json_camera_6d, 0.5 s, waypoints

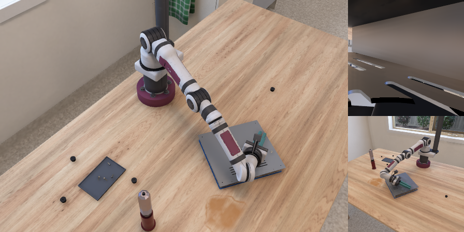R 337 73 1159, 44 -44 78, -88 -37 29, 6. Camera 986, 1 -63 -77
{"arm": {"position": [0.337, 0.073, 1.159], "rotation": [-0.165, 0.817, 0.552, -0.880, -0.375, 0.291], "gripper": 0.006}}

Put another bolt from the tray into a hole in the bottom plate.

{"arm": {"position": [0.337, 0.075, 1.161], "rotation": [-0.165, 0.822, 0.546, -0.880, -0.372, 0.295], "gripper": 0.021}}
